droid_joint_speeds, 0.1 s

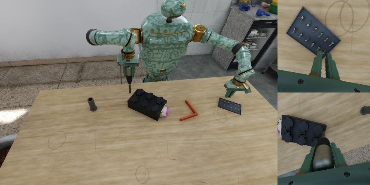R joints 130 59 -95 106 -119 130 11, 478 -305 285, 0 -1 -100, -17 -99 1, 34. L joints 85 60 -73 95 118 -112 -118, 533 365 83, -1 0 -100, -13 -99 0, 10. Torso joints 220. Base. Camera 1116 -328 797, -69 8 -72, 12 99 1

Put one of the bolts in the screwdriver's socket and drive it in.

[-0.20, -0.46, 0.24, 0.06, 0.12, -0.11, 0.61, 0.78, -0.14, -0.19, 0.13, -0.25, -0.09, -0.06, -1.16, 0.91, 0.000, 0.000, 0.000, 0.00]
